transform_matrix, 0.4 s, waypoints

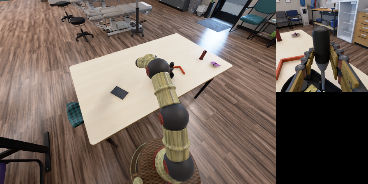R 716 -199 185, -16 -97 -18, -99 16 0, 36. Base. Camera 53 182 793, 58 -8 -81, -13 -99 0
matrix: -0.029 -0.986 -0.161 0.716 -0.178 0.164 -0.970 -0.199 0.984 0.000 -0.181 0.185; gripper: 0.036
base: 0.000 0.000 0.000

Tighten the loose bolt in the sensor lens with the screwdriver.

matrix: -0.029 -0.987 -0.161 0.715 -0.177 0.163 -0.971 -0.199 0.984 0.000 -0.179 0.171; gripper: 0.000
